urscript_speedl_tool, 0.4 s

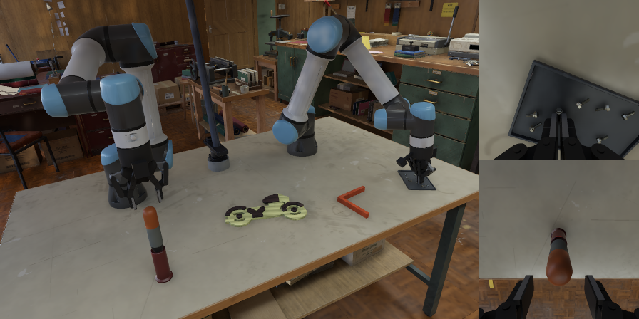R -262 420 686, 1 100 0, 91 -1 42, 55. L 649 655 1096, 15 99 4, -25 0 97, 2. Camera 1445, -3 44 90, 100 7 0

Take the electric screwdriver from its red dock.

speedl(in_tool([-0.002, -0.002, 0.129, 0.02, -0.02, 0.00]), a=5) # right
rq_move(93) # right
speedl(in_tool([0.000, 0.000, 0.000, 0.00, 0.00, 0.00]), a=5) # left
rq_move(255) # left
